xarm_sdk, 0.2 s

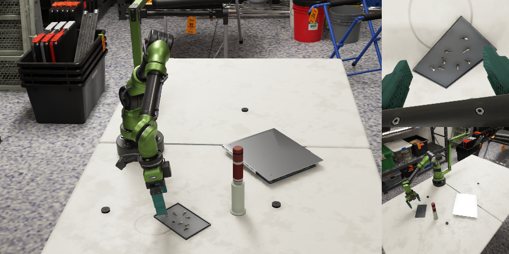R 149 -421 86, 15 2 -99, -15 99 0, 94. Camera 422 -1718 1019, -12 87 -47, 99 11 -4
arm.set_servo_cartesian([149.0, -421.0, 86.1, -179.8, 8.4, -171.3])
arm.set_gripper_position(850)

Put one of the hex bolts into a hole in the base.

arm.set_servo_cartesian([148.7, -418.6, 82.7, -179.8, 4.4, -179.3])
